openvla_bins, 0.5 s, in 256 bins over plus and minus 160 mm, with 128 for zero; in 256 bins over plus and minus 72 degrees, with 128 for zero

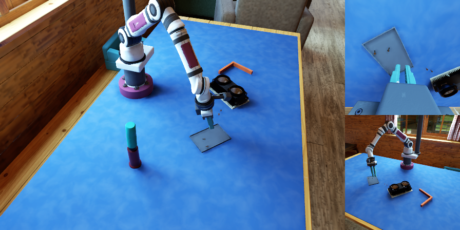R 158 37 1032, 27 56 79, 0 -82 58, 12. Camera 814, 0 -71 -71

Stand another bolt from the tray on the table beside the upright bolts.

114 151 119 120 123 165 38
